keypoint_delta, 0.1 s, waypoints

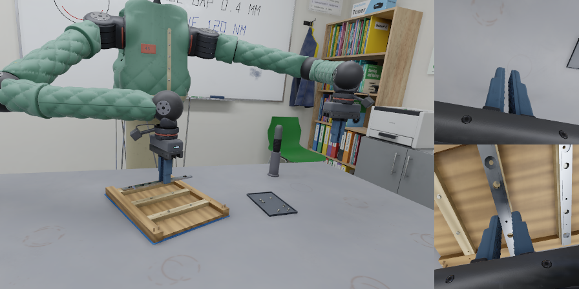R -133 285 735, -1 100 0, -65 0 76, 15. L 412 160 875, 0 100 0, -97 0 -26, 7. Camera 362, 2 23 97, 100 -7 0

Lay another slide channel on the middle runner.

R505521502491499511510500488 L500500501496500497504500499
